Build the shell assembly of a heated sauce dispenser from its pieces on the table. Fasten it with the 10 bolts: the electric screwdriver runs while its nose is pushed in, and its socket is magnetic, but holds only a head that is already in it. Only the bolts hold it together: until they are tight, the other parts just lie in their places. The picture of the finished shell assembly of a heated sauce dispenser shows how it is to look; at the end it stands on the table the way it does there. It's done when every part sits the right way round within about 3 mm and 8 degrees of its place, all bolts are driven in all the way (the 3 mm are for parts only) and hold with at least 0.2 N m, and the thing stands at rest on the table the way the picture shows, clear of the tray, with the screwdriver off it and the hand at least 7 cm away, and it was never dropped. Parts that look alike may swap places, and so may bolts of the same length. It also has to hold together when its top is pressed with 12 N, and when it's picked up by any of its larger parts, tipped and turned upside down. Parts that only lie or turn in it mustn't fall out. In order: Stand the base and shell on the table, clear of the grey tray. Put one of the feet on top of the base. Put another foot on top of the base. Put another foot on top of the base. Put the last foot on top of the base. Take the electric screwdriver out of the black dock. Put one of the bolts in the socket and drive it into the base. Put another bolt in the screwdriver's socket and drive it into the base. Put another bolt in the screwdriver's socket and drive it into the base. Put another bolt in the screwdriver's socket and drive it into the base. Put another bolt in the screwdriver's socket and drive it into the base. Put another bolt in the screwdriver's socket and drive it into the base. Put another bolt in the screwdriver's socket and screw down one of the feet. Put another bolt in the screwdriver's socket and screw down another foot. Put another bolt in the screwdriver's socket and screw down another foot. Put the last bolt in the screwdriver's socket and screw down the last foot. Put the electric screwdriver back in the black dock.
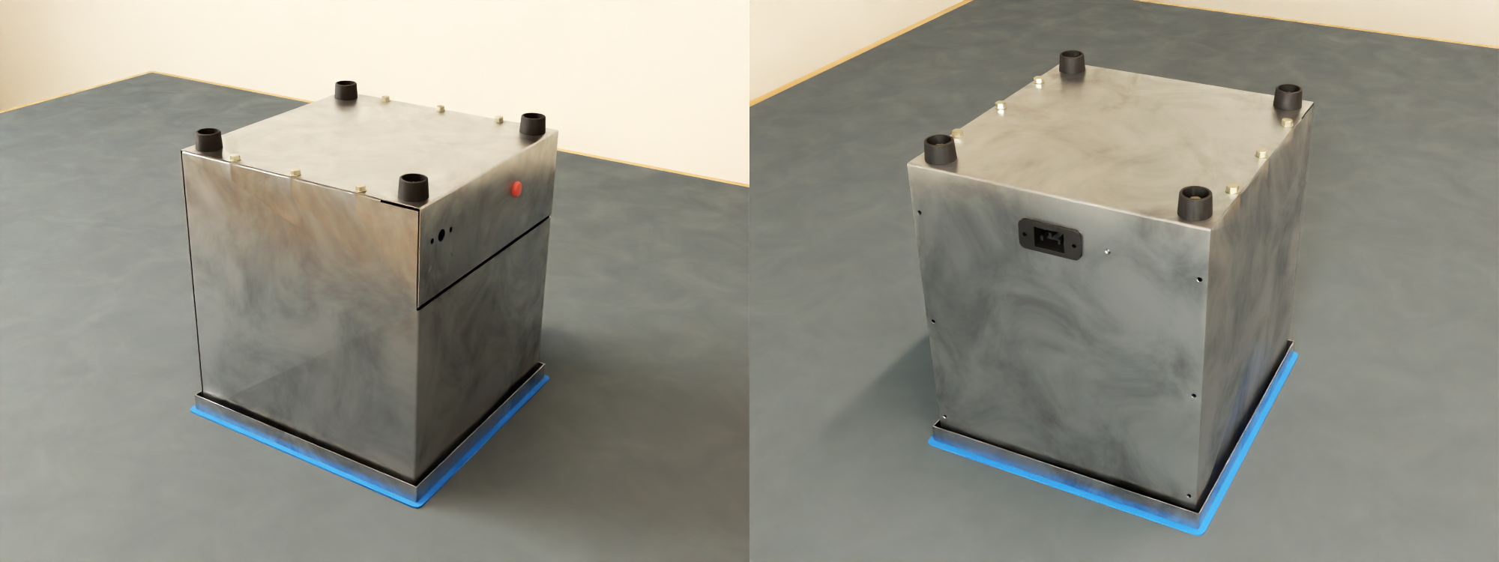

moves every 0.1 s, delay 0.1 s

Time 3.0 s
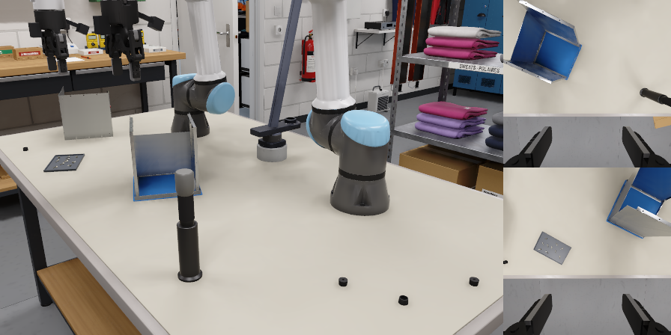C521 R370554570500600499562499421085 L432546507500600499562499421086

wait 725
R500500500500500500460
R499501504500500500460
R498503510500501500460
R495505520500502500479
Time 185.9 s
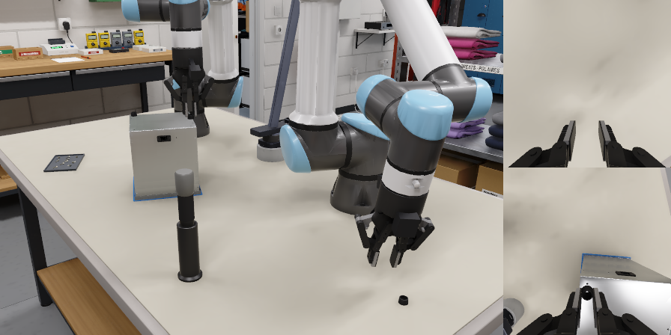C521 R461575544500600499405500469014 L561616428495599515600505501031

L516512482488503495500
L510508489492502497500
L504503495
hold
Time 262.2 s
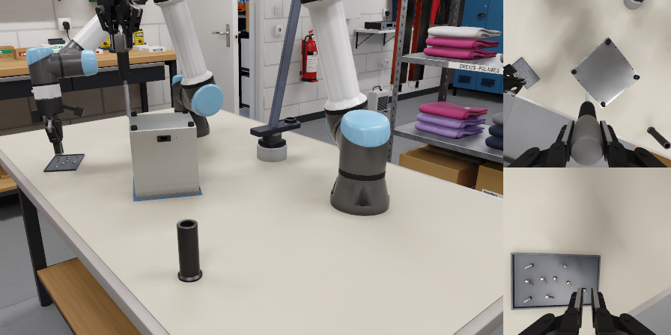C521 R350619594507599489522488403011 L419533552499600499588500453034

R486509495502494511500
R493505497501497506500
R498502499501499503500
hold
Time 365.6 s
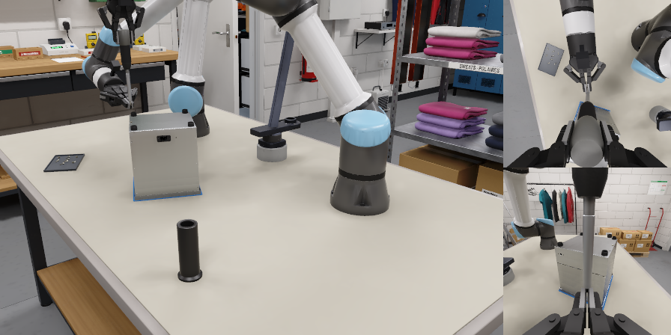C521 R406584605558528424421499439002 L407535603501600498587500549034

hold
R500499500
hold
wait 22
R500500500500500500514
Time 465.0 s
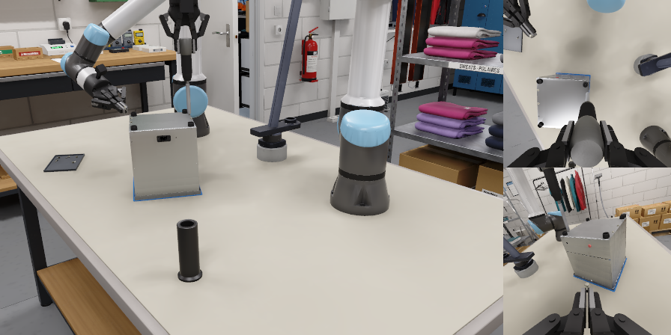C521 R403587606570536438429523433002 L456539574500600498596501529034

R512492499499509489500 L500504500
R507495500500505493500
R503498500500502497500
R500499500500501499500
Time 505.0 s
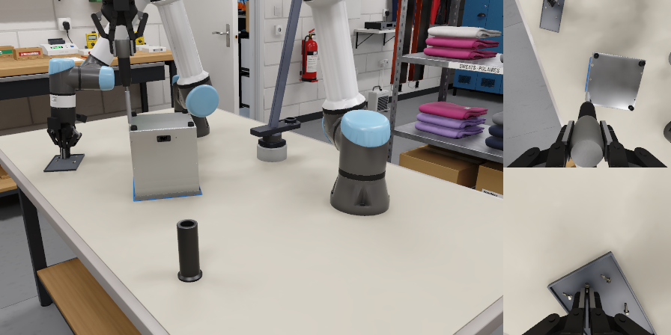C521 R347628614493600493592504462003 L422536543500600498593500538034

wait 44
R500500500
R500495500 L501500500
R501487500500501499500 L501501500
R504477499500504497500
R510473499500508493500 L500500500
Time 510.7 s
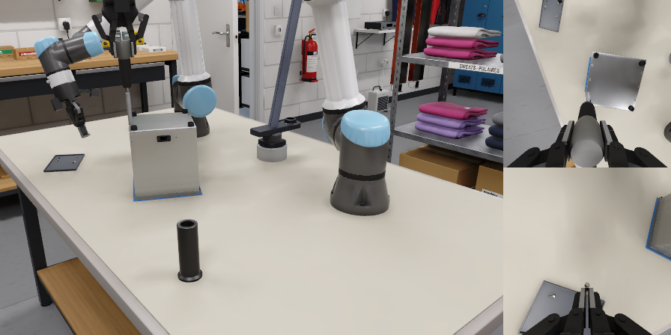C521 R368608612537591482546466418003 L422537543501600498593500538034

R525485497503522478500 L500502500
R524485497503522477500 L500503500
R524485497504522477500 L500505500
R524485497505521477500 L500506500
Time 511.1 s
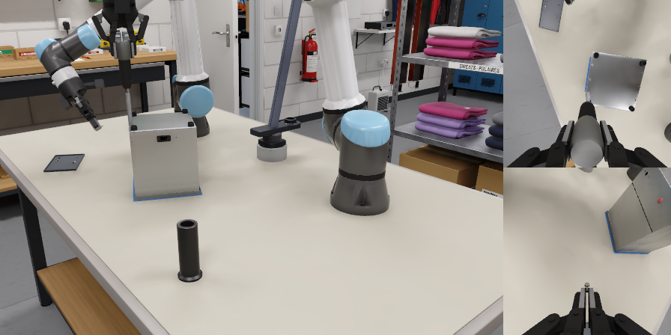C521 R379602610556577470504461408003 L422538543500600498593501538034

R524485496506521477500 L500505500
R523486496506521477500
R523486497507520477500 L500505500
R523486497507519476500
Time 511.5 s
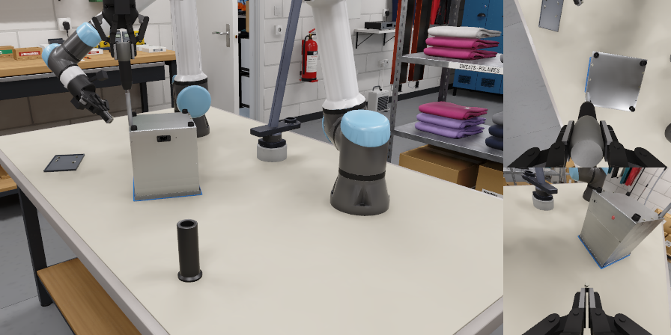C521 R389595609567560457464475410002 L422538543500600498593501538034

R523486496507519476500
R523486496507519476500
R522486497508518476500
R521486497508517477500
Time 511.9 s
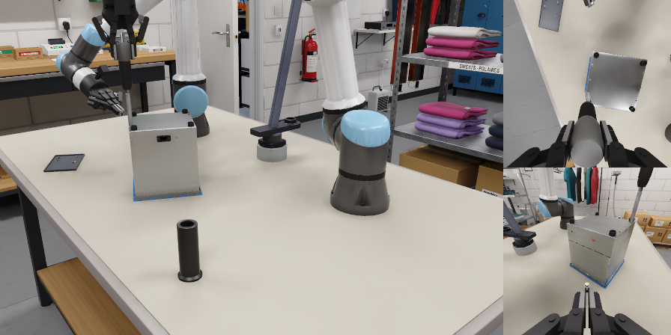C521 R399589607570541442436503424002 L422538543500600498593501538034

R518488497507515479500
R515491498505512483500
R510494499503508489500
R506496499502505493500
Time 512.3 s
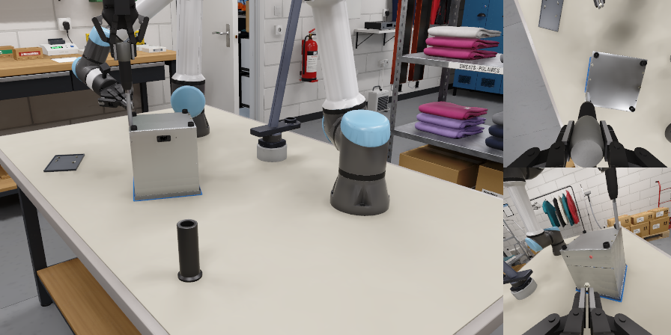C521 R407584606567528431426529440002 L422538543500600498593500538034

hold
L500505500
hold
hold
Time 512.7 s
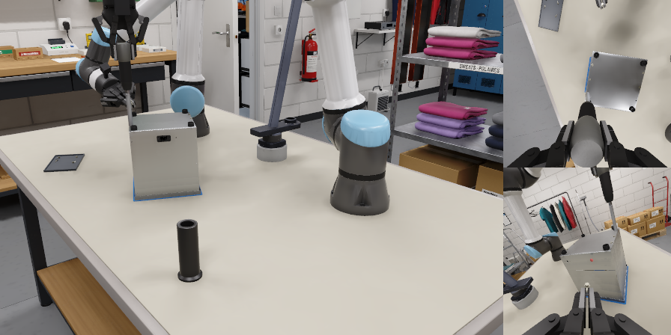C521 R408584606566526429425533442002 L422539543500600498593501538034

hold
hold
hold
hold
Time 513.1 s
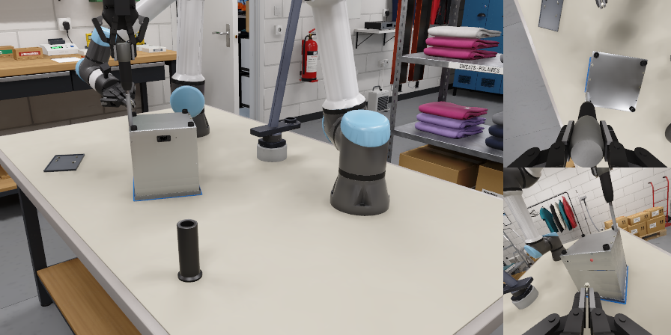C521 R408584606566526429425533442002 L422539543500600498593501538034

hold
hold
hold
L500505500
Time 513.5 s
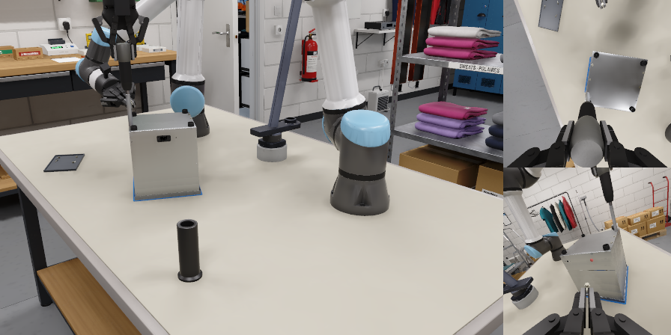C521 R408584606566526430425533442002 L422539543500600498593500538034

hold
hold
hold
hold
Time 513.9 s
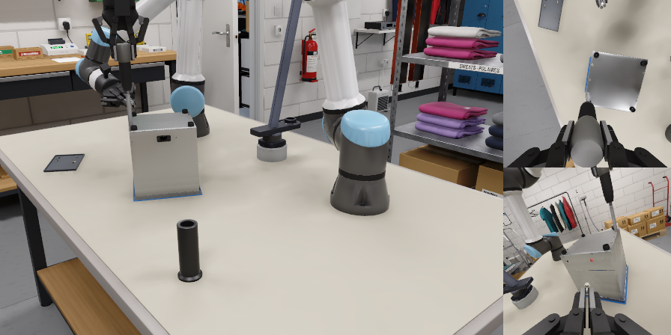C521 R407584606566526430425533442002 L422539543500600498593500538034

hold
hold
hold
hold
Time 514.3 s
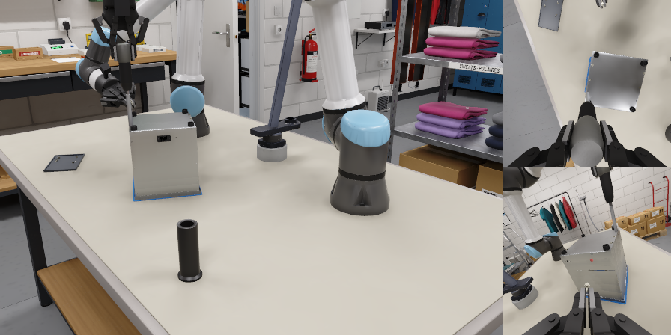C521 R408584606566526430425533442002 L422539543500600498593500538034

hold
hold
L500504500
hold
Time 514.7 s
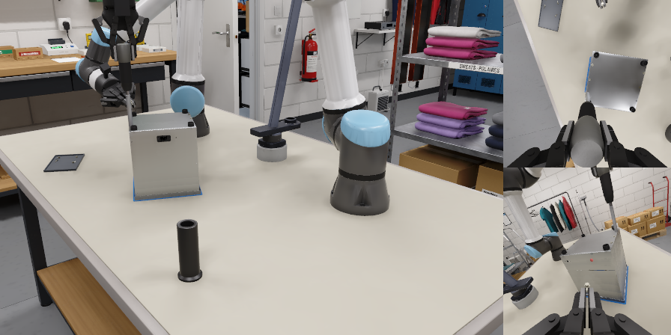C521 R408584606566526430425533442002 L422539543500600498593500538034

hold
L500504500
hold
hold
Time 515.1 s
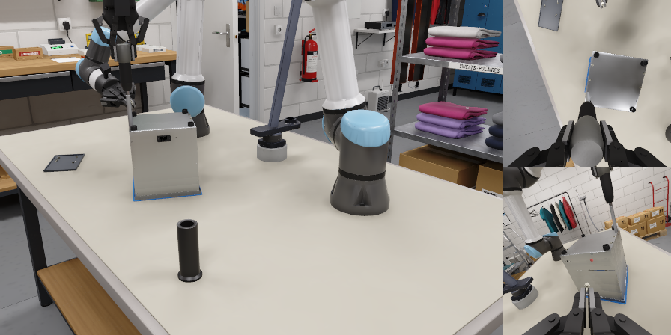C521 R407584606566526430425533442002 L422539543500600498593500538034

hold
hold
L500504500
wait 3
L500505500
hold
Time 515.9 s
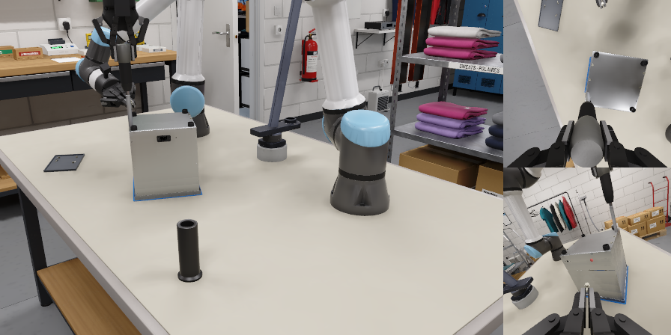C521 R407584606566526430425533442002 L422539543500600498593500538034

hold
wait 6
L500503500
L500500501
L500497501
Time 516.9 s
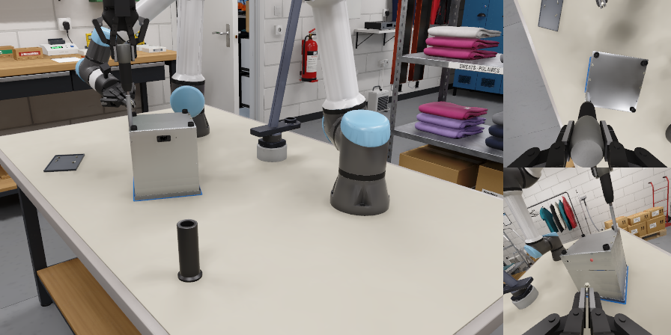C521 R408584606566526430425533442002 L422539543500600498593501538034

L500493500
L500487499
L500479499
L500479499
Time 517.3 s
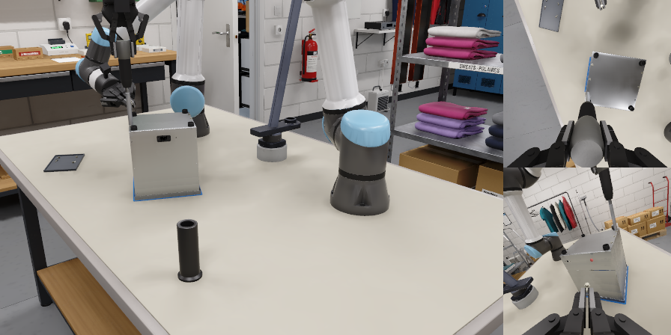C521 R407584606566526430425533442002 L422536542500600498593501538034

L500484499
L500490499
L500495499
hold
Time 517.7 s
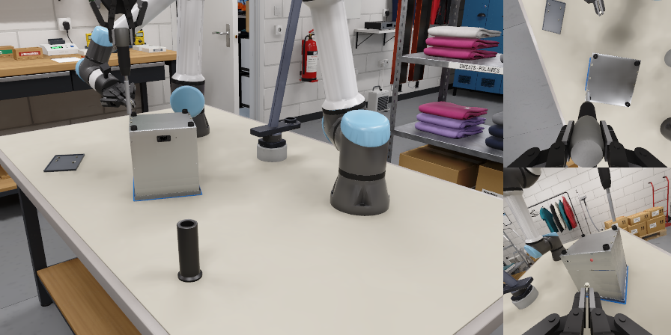C521 R408584606566526430425533442002 L422529542500600498593500538034

hold
hold
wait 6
L500499502
L499499506500501500500
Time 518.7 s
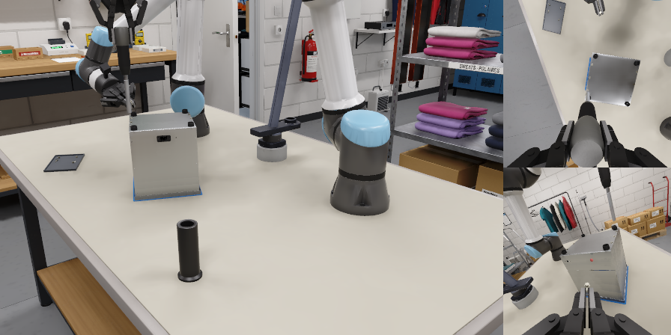C521 R407584606566526430425533442002 L422529542501600498593500538034

L497499514500502500500
L494499525500503500500
L492498534500505500500
L490498542500506500500
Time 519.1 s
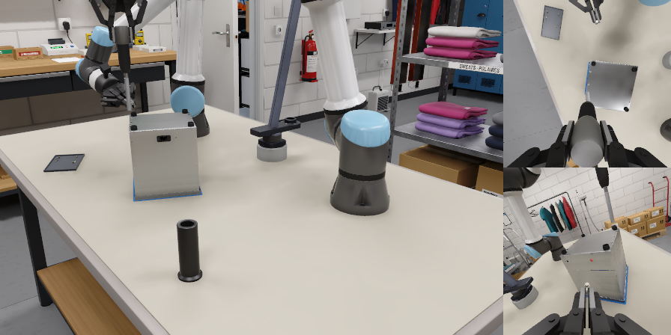C521 R408584606566526430425533442002 L420529550500600498594500534034

L489498546500506500500
L488498547501506500500
L488497547501507500500
L488498547501507500500
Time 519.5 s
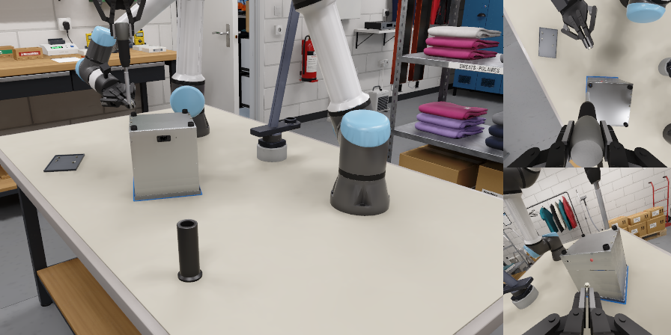C521 R408584606566526430425533442002 L415528570500600497597500525034

L488498547500506500500
L489498546500506500500
L489499545501506500500
L490501540501506500500
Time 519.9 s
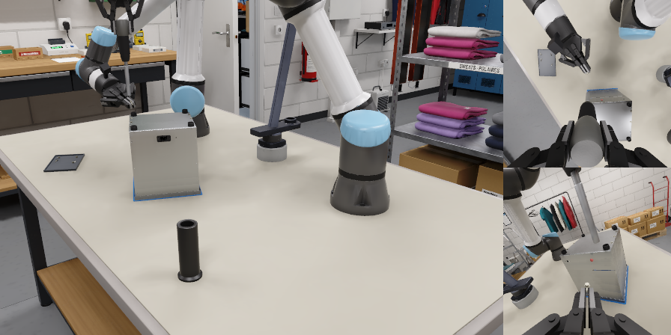C521 R408584606566526430425533442002 L410527591500600497599501516034

L493504529500504500500
L496507514500502500500
L499508504
L500505499501500500500
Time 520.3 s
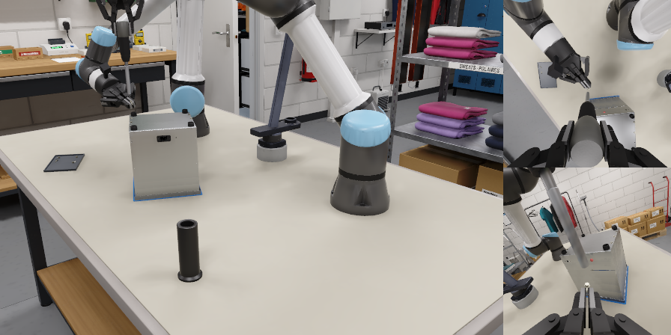C521 R407584606566526430425533442002 L408530601500600497599500510034

hold
hold
hold
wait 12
L501500503
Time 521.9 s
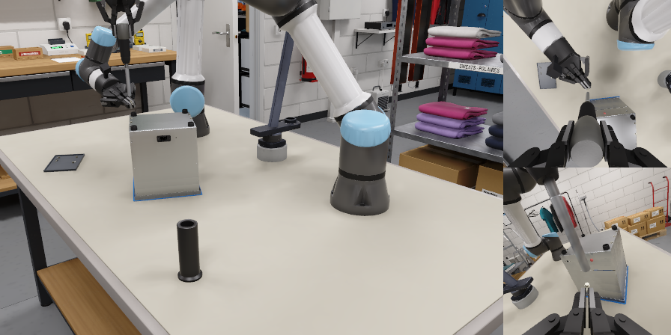C521 R407584606566526430425533442002 L408530601500600498599500511034

L501502507
L501505507
L501506504
L501504502
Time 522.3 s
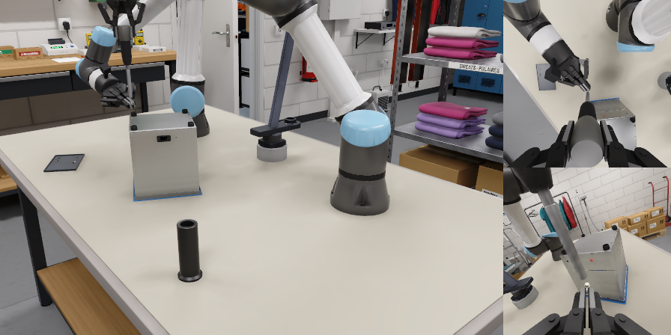C521 R407584606566526430425533442002 L408532603500600498599500511034

L500503501
L499503501
R500499500 L500502500
L500501500
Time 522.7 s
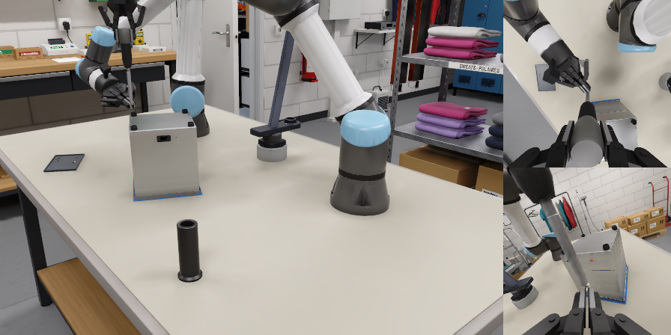C521 R408584606566526430425533442002 L408534604500600498599500511034

L500501500
hold
L499501500
L499501499
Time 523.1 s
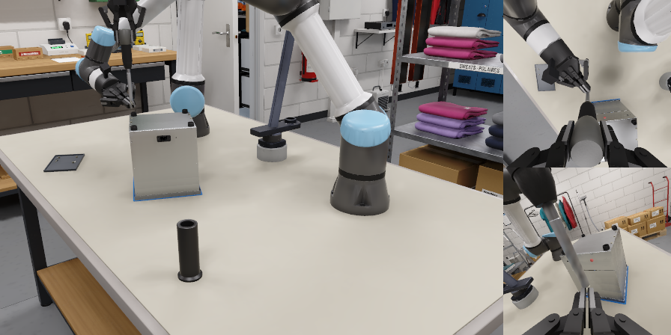C521 R407583606566526430425533442003 L408534603500600498599500511034

L498501499
L498500499
hold
L499499499
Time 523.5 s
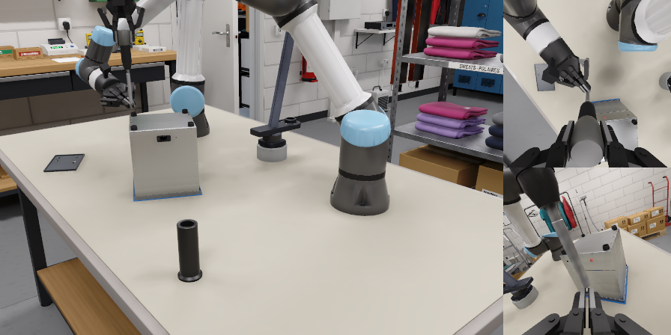C521 R407583606566526429425533442003 L408535603501600498599500511034

R501500500499500501500 L498499499
R500500500496500505500 L499500499
R499500499493500509500
R499499499491500512500 L500499500
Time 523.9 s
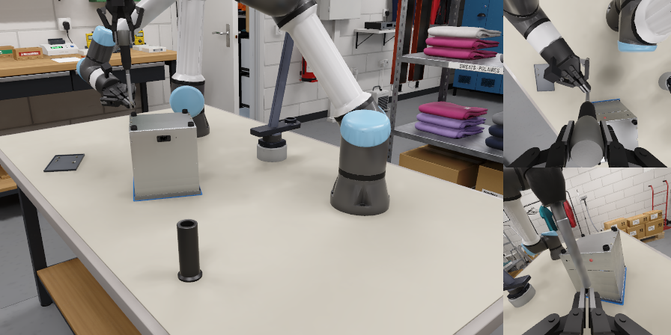C521 R407584606564527428424527441003 L407535603501600498599499511034

R499500499490500512500
R499500499490500512500
R499500499491500511500 L500500501499501501500
R499500500495500507500 L501499501500506501500
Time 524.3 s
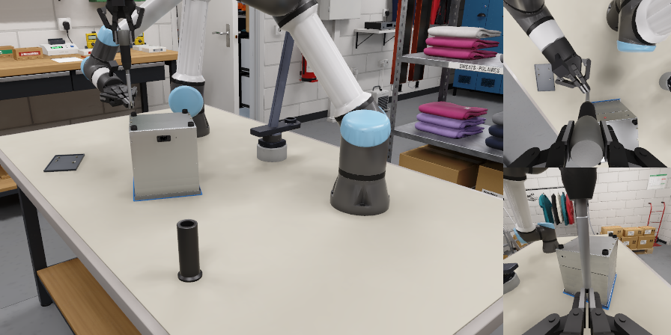C521 R407583605560527424421504439003 L407535603501600498599500510034

L501499501500511501500
R500500500500500500495 L500498500500513501500
R500500500500500500500 L500499500500499500500
hold
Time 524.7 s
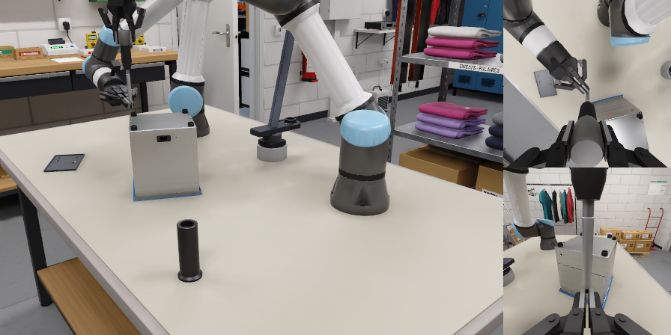C521 R407583605558527424421499439002 L408535603499600498600500497034

hold
hold
hold
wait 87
R500500500500500500514
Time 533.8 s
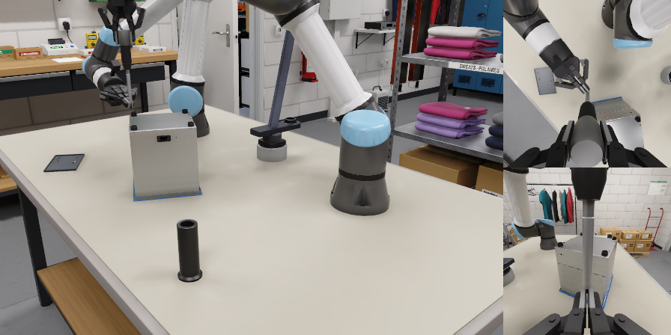C521 R407583605558527424421499439002 L408535603500600498600500503034

R500500500500500500503
hold
hold
L500497500
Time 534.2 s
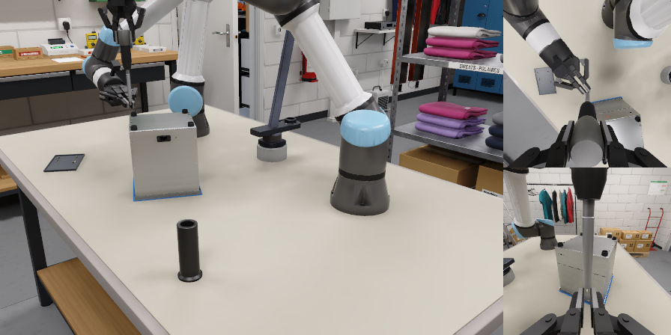C521 R407583605558527424421499439008 L408535603500600498600500503034

L500492500
R498499502 L505489495
R495498507 L513490487
R489499511503500502500 L521491478
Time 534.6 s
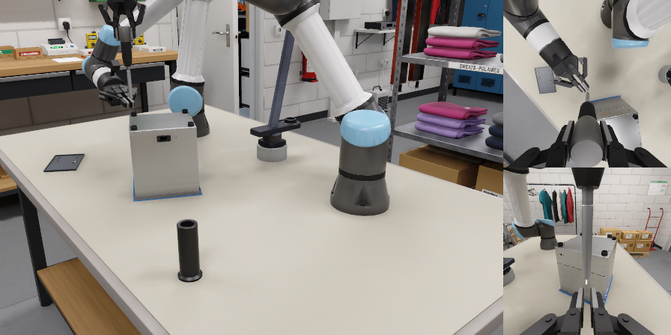C521 R406583606558527424421499439008 L409532601500600498600500503034

R480503514508500506500 L528495471
R473512513514499511500 L533498467
R469522509521499516500 L534499467
R467528506526499519500 L534498467
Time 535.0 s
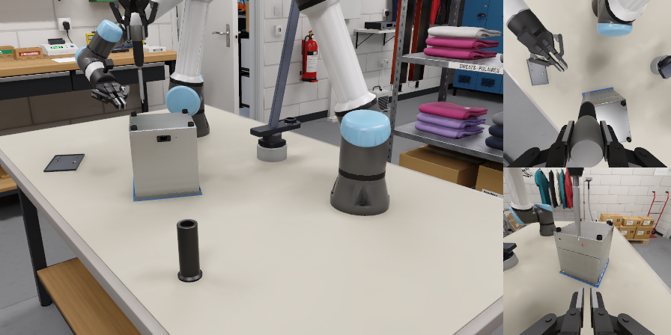C521 R397587612555545429421499438008 L422531589499600499600501503034

R466528505528500521500 L534498467
R466528504528500522500 L534498468
R466528505528500522500 L534498467
R466528505528500522500 L534498467
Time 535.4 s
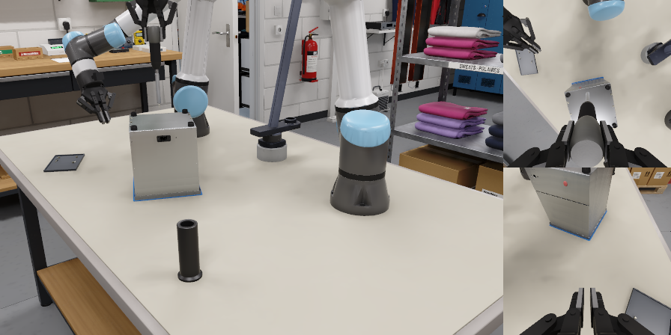C521 R382600614537582456423501437008 L437531574499600499600501503034

R465528505528500523500 L534498467
R466527506527500523500 L534498467
R465528506528500523500 L534499466
R467525505526500522500 L531500470
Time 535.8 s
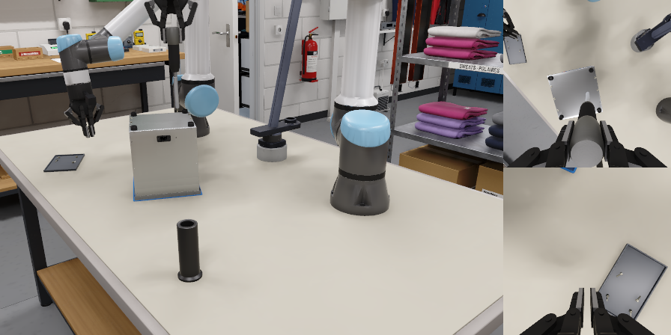C521 R367612617509599494422503437008 L452530560499600499600501503034

R471522504523500519500 L526502474
R478516503518500515500 L517504483
R485511501512499511500 L507507493
R492506500507499507500 L501507499
